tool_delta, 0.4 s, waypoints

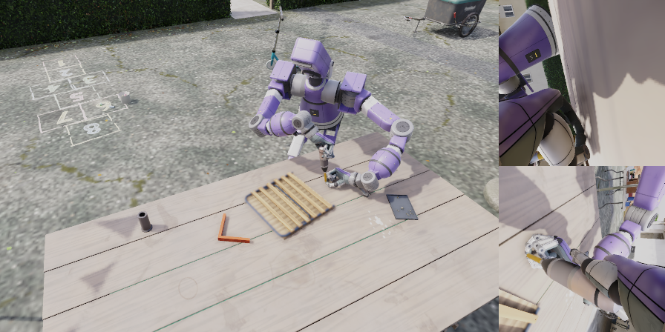R 333 893 1076, 7 63 -77, 95 19 24, 0, tips 69 94 79, 21 40 87, 5 39 75, -12 43 47. L 358 1058 1123, -89 46 -2, 3 0 -100, 0, tips 18 -41 106, 19 -54 108, 7 -45 63, -10 -43 56. Base. Camera 1063, -1 64 76, 100 1 0

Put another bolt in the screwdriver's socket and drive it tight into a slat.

R502502503500500500500t495502502i500498494m500502494r499503499 L501500501500500500501t501496498i501505498m500500500r500500500 B500500500
